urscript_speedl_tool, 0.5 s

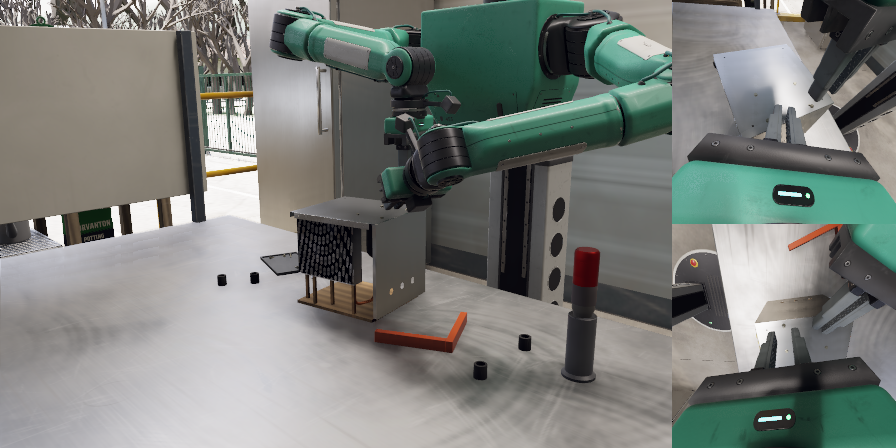R 133 195 1124, 0 100 -1, -56 -1 -83, 22. L 98 224 1071, -29 50 82, 94 0 34, 7. Camera 438, -1 24 97, 100 3 0

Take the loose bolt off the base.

speedl(in_tool([0.000, -0.002, 0.039, 0.01, 0.00, 0.03]), a=5) # right
rq_move(204) # right
speedl(in_tool([-0.004, 0.001, 0.010, 0.00, 0.00, 0.00]), a=5) # left
rq_move(235) # left
